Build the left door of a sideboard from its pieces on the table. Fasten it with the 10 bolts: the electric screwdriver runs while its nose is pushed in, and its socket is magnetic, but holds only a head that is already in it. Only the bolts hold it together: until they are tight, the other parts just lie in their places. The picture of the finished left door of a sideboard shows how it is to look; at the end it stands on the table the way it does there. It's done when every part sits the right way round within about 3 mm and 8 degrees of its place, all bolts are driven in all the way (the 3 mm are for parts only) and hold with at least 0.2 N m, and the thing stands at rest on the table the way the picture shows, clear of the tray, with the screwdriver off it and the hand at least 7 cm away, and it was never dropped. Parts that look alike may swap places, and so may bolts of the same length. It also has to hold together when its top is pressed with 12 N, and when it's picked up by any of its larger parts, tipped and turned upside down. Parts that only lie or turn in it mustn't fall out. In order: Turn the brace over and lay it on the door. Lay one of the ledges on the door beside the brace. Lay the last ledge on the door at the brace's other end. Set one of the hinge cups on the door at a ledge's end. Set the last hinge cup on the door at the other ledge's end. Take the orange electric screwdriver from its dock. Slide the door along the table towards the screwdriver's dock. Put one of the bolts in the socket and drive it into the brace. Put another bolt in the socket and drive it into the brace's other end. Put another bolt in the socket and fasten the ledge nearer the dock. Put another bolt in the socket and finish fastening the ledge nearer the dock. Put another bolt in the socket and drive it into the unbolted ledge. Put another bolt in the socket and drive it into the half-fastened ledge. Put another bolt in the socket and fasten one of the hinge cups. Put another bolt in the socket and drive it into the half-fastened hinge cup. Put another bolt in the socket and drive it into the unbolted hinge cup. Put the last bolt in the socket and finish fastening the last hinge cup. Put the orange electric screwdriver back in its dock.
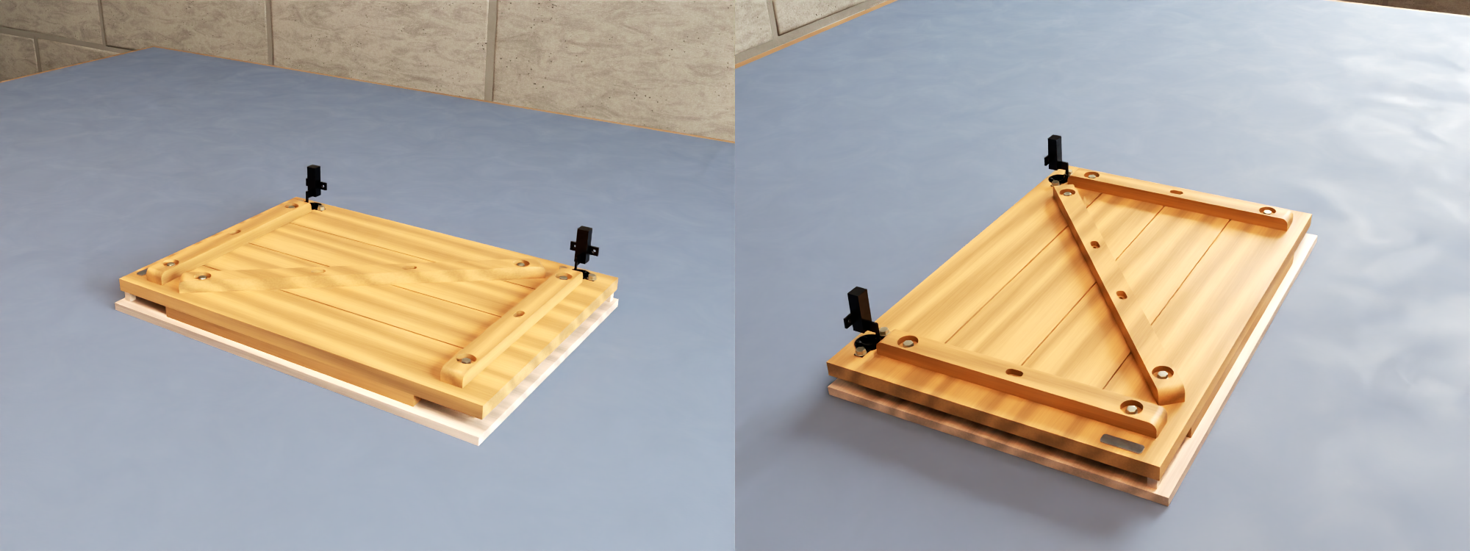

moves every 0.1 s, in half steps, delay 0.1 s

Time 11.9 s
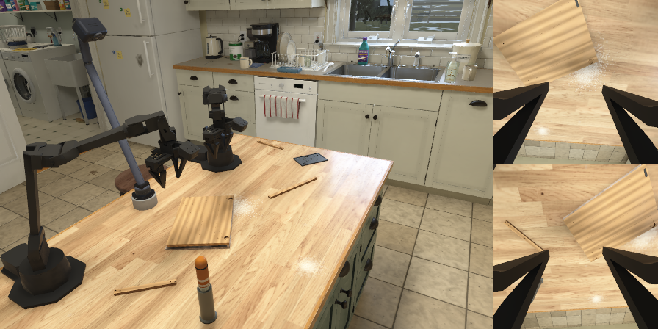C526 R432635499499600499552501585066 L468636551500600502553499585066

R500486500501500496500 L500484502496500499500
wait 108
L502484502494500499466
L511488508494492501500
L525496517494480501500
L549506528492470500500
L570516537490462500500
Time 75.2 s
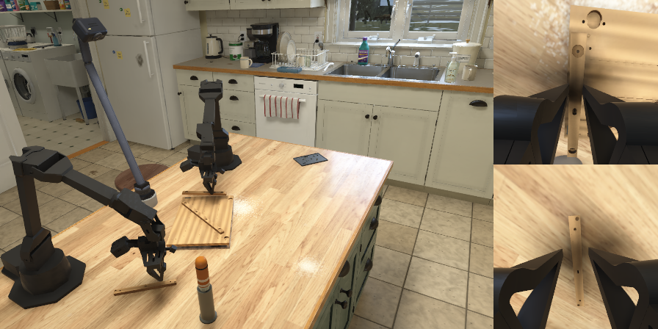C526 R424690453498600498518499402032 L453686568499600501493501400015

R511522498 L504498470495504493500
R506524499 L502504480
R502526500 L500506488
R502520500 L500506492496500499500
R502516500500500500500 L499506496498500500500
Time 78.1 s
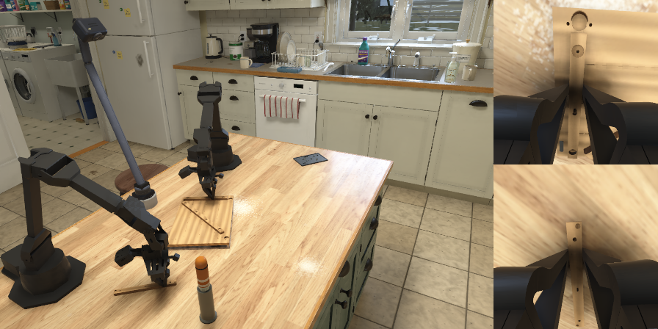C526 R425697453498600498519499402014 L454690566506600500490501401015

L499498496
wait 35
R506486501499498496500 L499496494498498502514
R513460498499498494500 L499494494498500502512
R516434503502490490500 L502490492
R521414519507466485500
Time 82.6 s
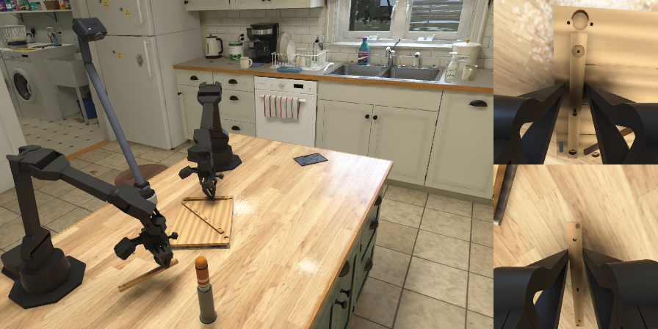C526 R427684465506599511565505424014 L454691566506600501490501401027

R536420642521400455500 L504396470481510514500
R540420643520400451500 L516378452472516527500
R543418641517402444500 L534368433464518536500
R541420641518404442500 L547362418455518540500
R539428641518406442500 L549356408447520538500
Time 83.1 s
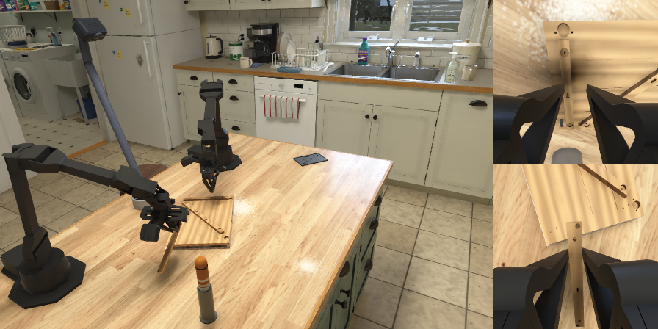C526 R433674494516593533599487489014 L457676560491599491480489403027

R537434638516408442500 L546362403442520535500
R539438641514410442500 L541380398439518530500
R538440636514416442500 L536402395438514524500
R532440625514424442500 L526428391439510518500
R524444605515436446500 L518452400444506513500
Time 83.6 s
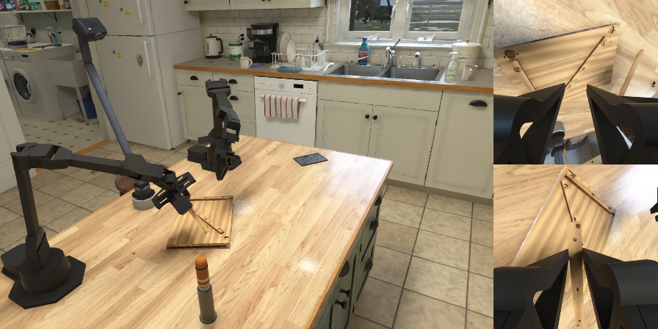C526 R438663521520582554572450548014 L466656541467585459472450418027

R519452577513450454500 L508478420456502507500
R514462554511464464500 L502496441466498505500
R512468533507478475500 L490502461479498504500
R510472520506486483500 L482506478487500503500
L480500488
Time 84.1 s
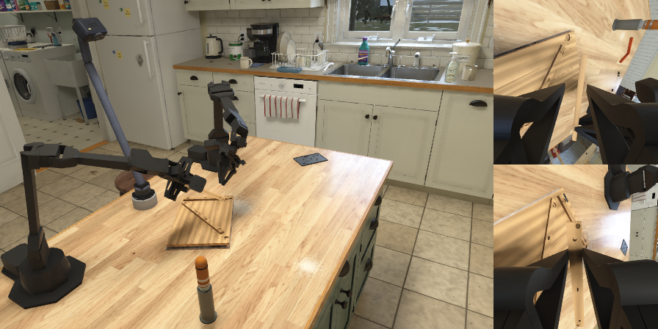C526 R440659533521573566539433562014 L467655528463571441473430434027

R507478507
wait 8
L498492498498500500500
hold
hold
hold
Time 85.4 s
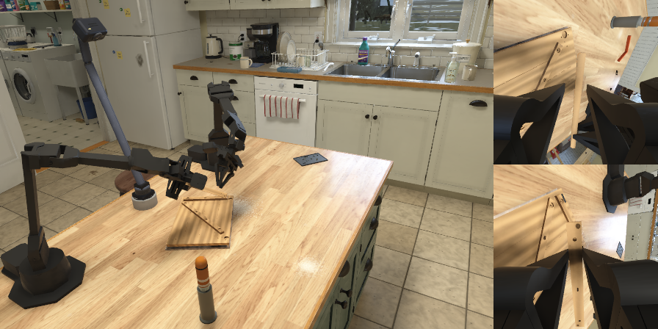C526 R440658534521572566537431563014 L465656527462570440472429435027

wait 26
L501484494
L504482491496500499500
L501482486
L498480481
L496484479494500499500
L493488476
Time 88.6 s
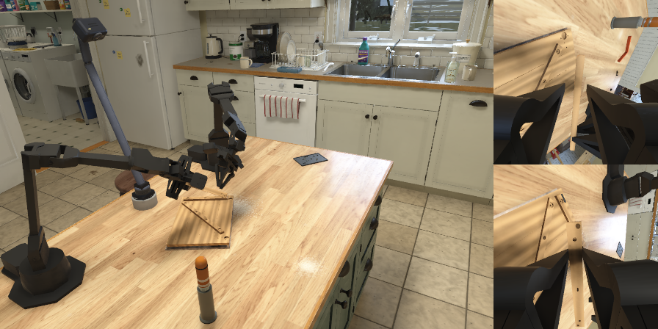C526 R440658534521572566537431563014 L466656526462571440472430435027

L490492478
L490494478
L492492480
L493490482
L495486485
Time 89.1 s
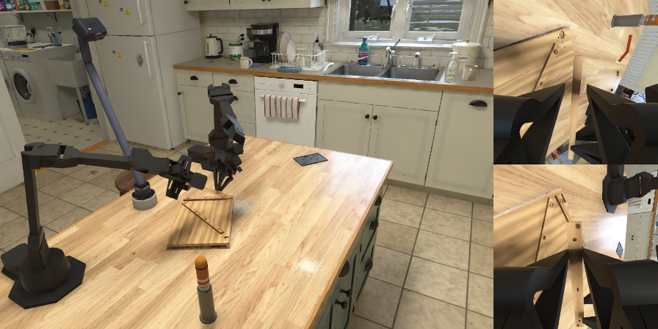C526 R440658534521572566537431563014 L464658523462571440472430435027

L497484487494500501473
hold
L498482489
hold
hold
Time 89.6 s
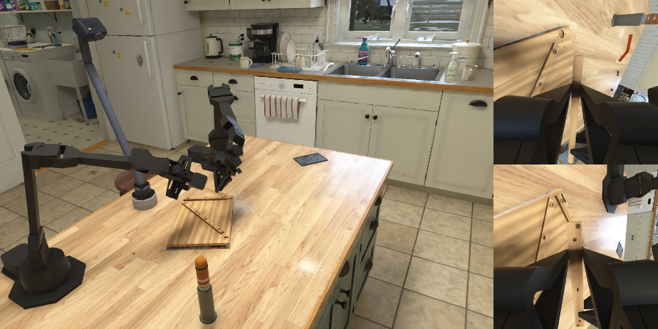C526 R440658534521572566537431563014 L464659523462570440472429435010

hold
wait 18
R503482505503498495518
R505482505
R505484505503500495500 L498480491
R507484506
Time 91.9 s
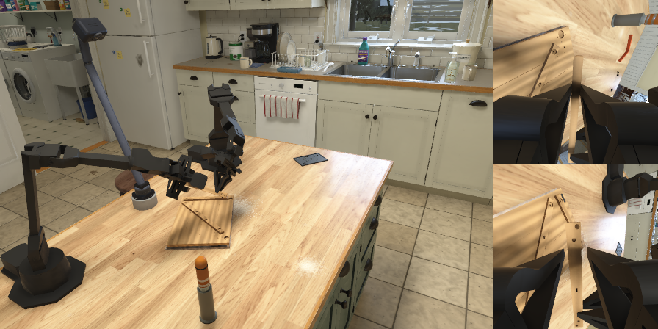C526 R440658534521572567536431563032 L464659523462570440472429435009

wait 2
R503484505
R498472498
R490458488
R483442474501500494500
R478424457498496491500
R481410443494486480500
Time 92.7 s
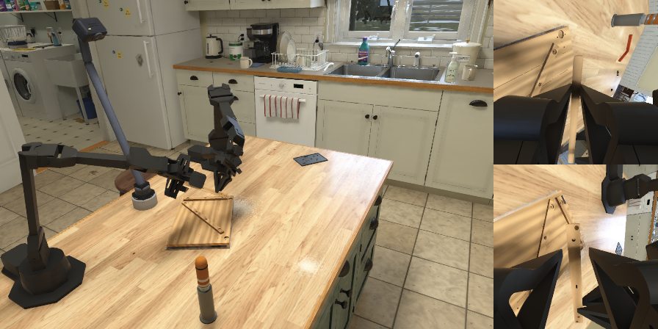C526 R439654531521572566536431563032 L464659523462570440472429435009

R483400431488474469500 L498480491496498501500
R485388425480460457500 L499480494500492510500
R485378423475450450500 L499478496508482522500
R480378427468442445500 L496476499517470538500
R479382432465434440500 L494472501522460551500
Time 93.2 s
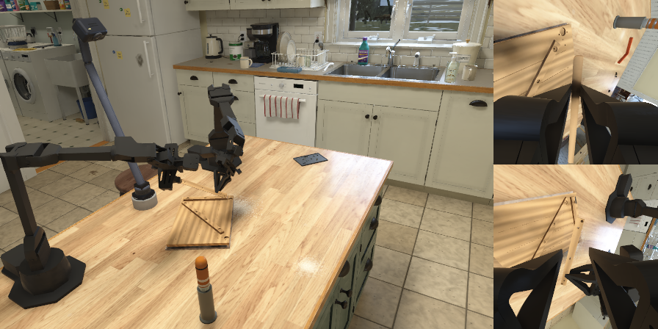C526 R435638517520577561499438578032 L463658523460570441485431429009

R484382446462430437500 L490468510530452563500
R494382458460426437500 L483468521538446573500
R509406477459424443500 L480474529543444578500
R526436493459424449500 L480472529545444579500
R539466510458422455500 L481466525546444577500
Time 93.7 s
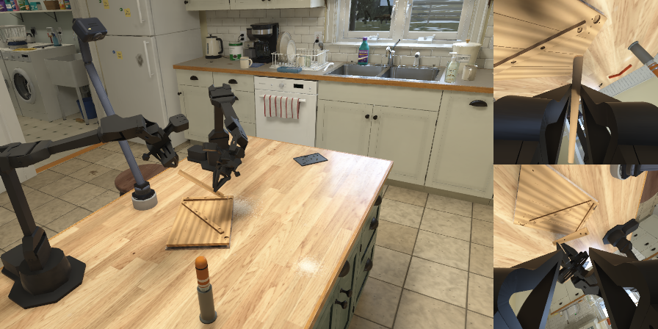C526 R435621509522584550437473573032 L460659527448564444544464418009

R545476517458422457500 L483462525548446577500
R547480522456420454500 L483464523548446577500
R547490522456420454500 L483466521550448577500
R551510523456420456500 L481466521552448578500
R550530524457420459500 L481468523552450578500
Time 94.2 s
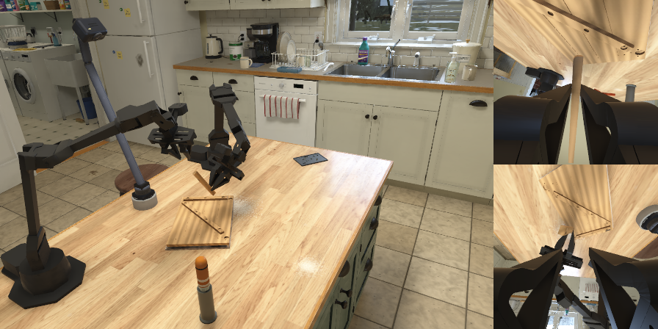C526 R445622513524591535404515525032 L456659531437554445576530443009

R550552524457422461500 L481470523554452576500
R548570524458424465500 L481470523552454576500
R545584521459432469500 L483472521551458572500
R541596519462438474500 L486472520544462564500
R535590517469450479500 L489472516536470552500
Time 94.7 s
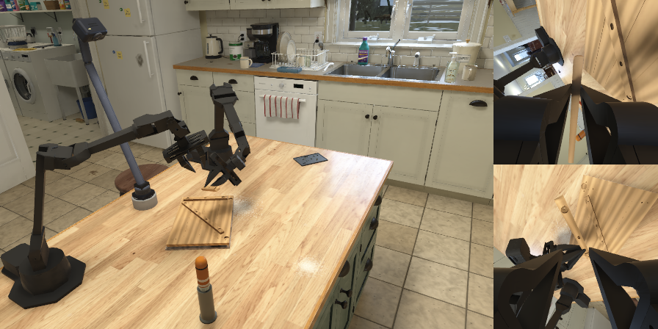C526 R454638517529593522413535466032 L452661535429543443556582492009

R531582517475460483500 L494468511526476542500
R526566513482470486500 L496466507514484529500
R520550512488478489500 L499464504506490520500
R516532509493486493500 L500464502500494510500
R511518508495492495500
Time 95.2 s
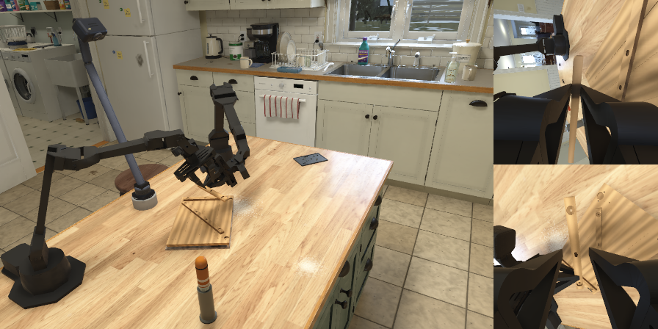C526 R459653520532593516426535443032 L451661537428537441537592513009

hold
hold
R503494505
hold
hold
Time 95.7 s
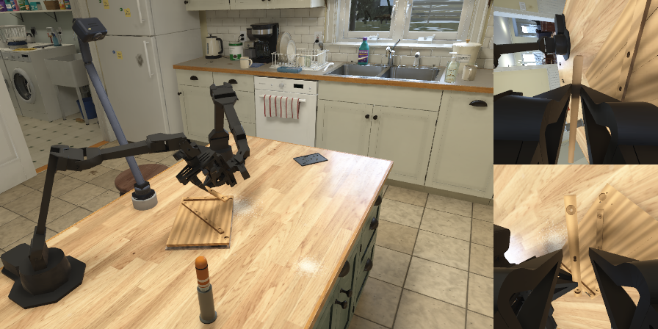C526 R460655520532594515427535441032 L451661537428537441536592513009

hold
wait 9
R505488505
R509486508501498494500
R513490509502498492500
R516490511
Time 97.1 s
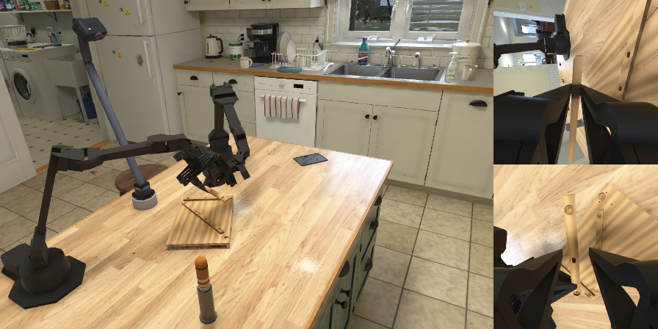C526 R460656521532594515427534441032 L451660537428537441536592513009

R516494511
R514500511
R512502511
R510508510501498496500
R509510508
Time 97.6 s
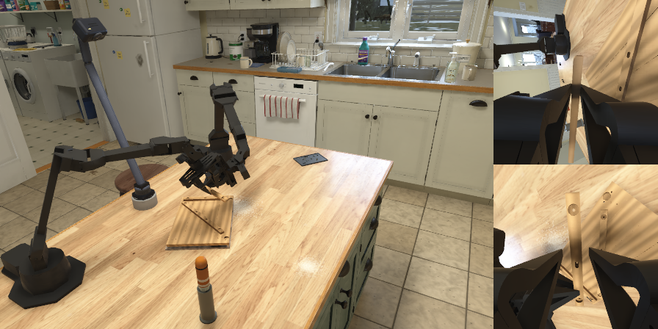C526 R462658522533593515428536441032 L451660537428537441536592513009

R507510507
R505504507
R503502505
hold
hold
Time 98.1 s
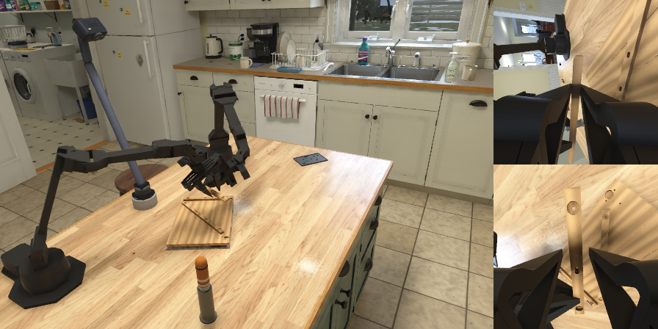C526 R463661522533593515428535440032 L451660537428537441536592513009

hold
R501492504500500498468
hold
hold
hold
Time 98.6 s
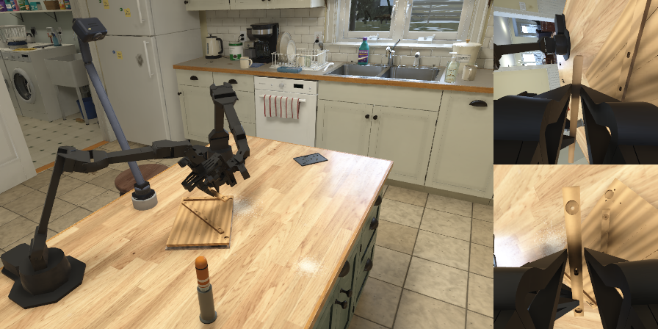C526 R463662522533593515428535440015 L451660537428537441536592513009

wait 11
R502488502
hold
hold
hold
hold
hold
hold
hold
hold
hold
L502468500492500498517
R501488504
R501488504501498496500 L500468500494498501500
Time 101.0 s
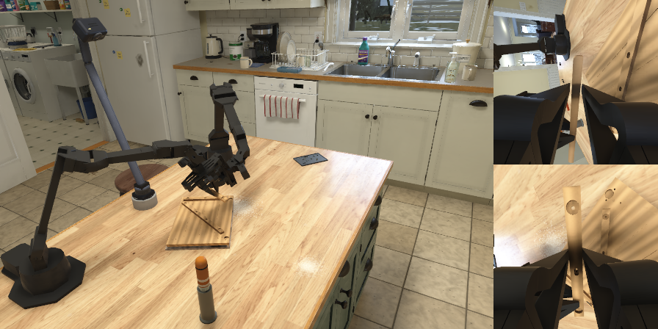C526 R463662523533593515428535440014 L451660537428537441536592513024

hold
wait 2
L504466503492500498500
L514462513
R500488500500496498500 L527460528495502495500
R498488489494488499500 L543460552501508486500
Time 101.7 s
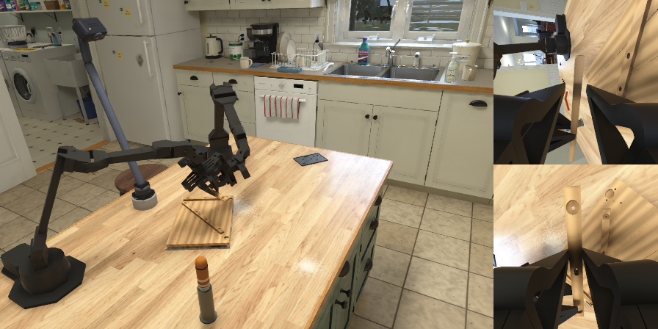C526 R463662523533593515429535439014 L453660538428537442536592514026

R493496472487478503500 L555460570505514475500
R483518445479464512500 L564452585507520456500
R474530419474454517500 L571446594508522440500
R467524401472444519500 L574442599508522430500
R466508397474438517500 L573446605509518424500
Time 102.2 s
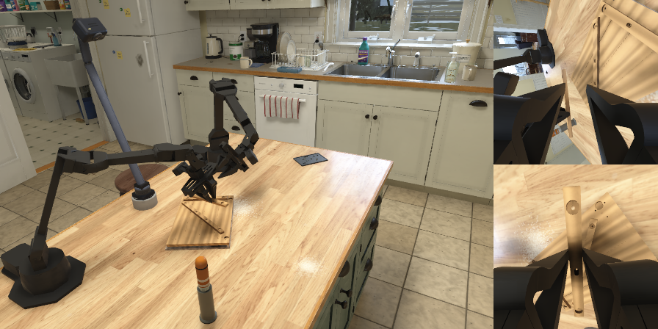C526 R459668512521597508447518417014 L465655555435561455561577516026

R465502399478434518500 L566466618515514426500
R465512409482434519500 L560482627519508426500
R469542430485440523500 L555490630519502426500
R473568452489452526500 L555488621515498426500
R477574475491468523500 L552482605510496429500
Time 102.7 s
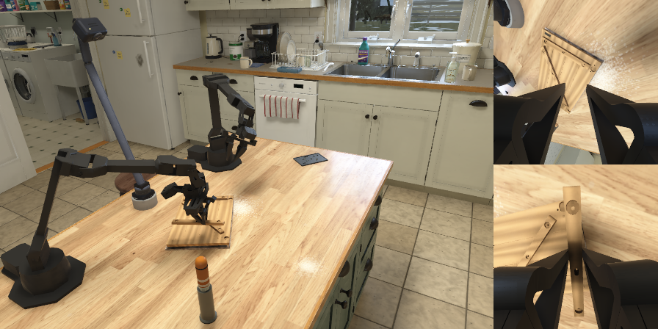C526 R453677495503600500489500401014 L477653579472591470591535521026

R480562490494482517500 L550480586506496438500
R491534506499490506500 L541480561504494450500
R498516518500494498500 L530482541502496462500
R504504519501494494500 L518484522500496471500
R503498517 L508486512
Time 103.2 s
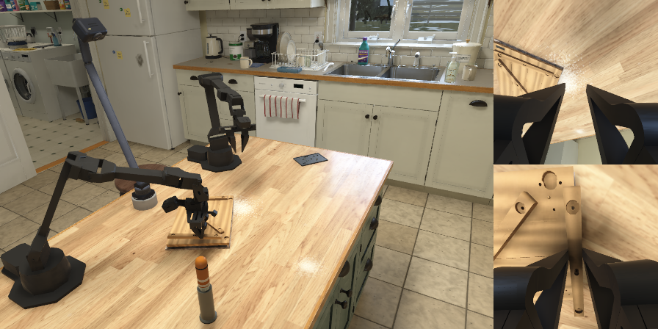C526 R450686495496600497498497400014 L484652592504597475597502526026

hold
L502488502497500493500
hold
hold
hold
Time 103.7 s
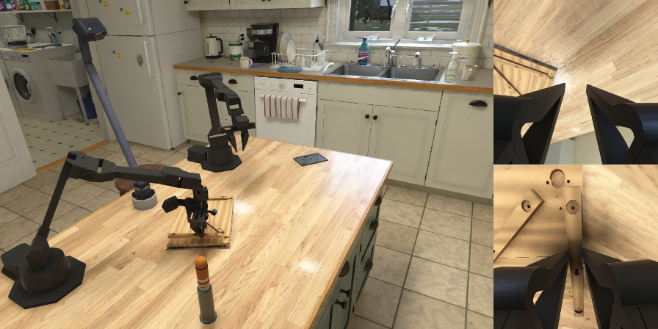C526 R450687496496600497499497400014 L485652593508597476596498526026

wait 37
R507488506501500496500
R510488512501500494500
R510488520
R511492525
R511494525
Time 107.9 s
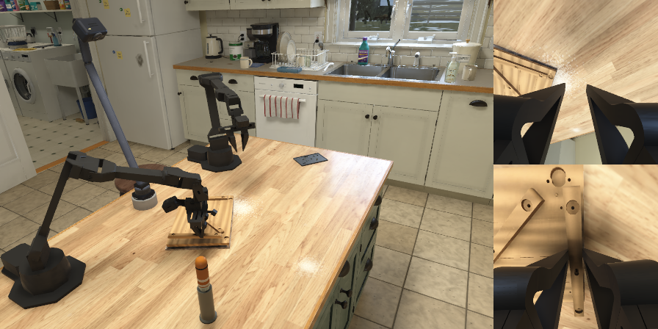C526 R450687497496600497498497400014 L485652593508597476596498526026

R512496521
R509500514499500494500
R507504507499500496500
R505506505
R504508503
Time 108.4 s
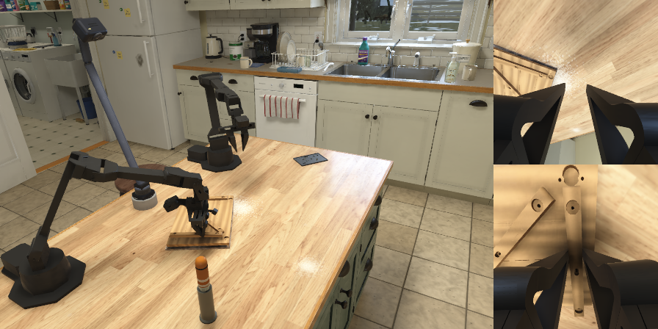C526 R450689500497600497499497400014 L485652593508597476596498526026

R504504501
R504500501500500498506
R502498502
hold
R501496504501498496500
